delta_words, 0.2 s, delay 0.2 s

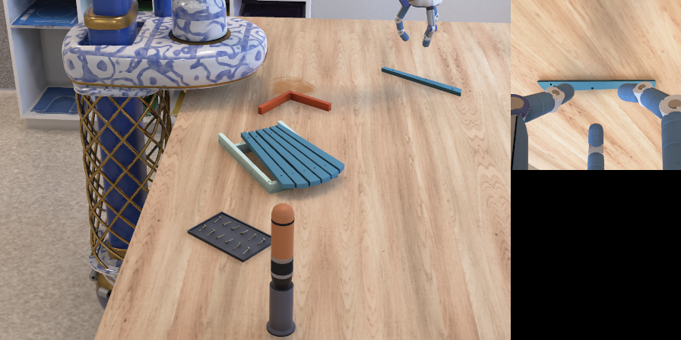R 427 764 2108, -1 100 0, -28 0 96, 54, tips 0 -35 146, 30 18 146, -30 17 146. Base. Camera 903, 0 48 88, 100 0 0

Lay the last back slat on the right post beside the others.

R right 17 away 33 ccw 1 open 1t500500500i500500500m500500500
